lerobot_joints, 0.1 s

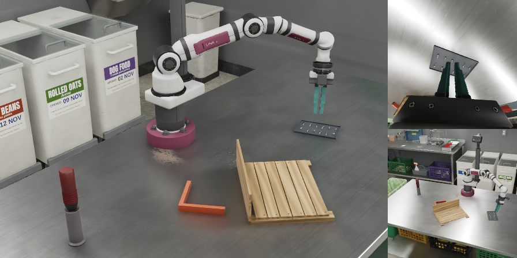R joints -56 67 46 -39 87 90, 341 406 59, 11 -22 -97, 83 56 -3, 9. Camera 1293 -1259 952, -61 65 -45, 74 67 -3
{"j1.pos": -55.7, "j2.pos": 67.1, "j3.pos": 46.4, "j4.pos": -38.8, "j5.pos": 87.5, "j6.pos": 90.3, "grip.pos": 12}

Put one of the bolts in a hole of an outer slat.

{"j1.pos": -56.1, "j2.pos": 68.2, "j3.pos": 44.9, "j4.pos": -40.9, "j5.pos": 89.3, "j6.pos": 97.0, "grip.pos": 12}
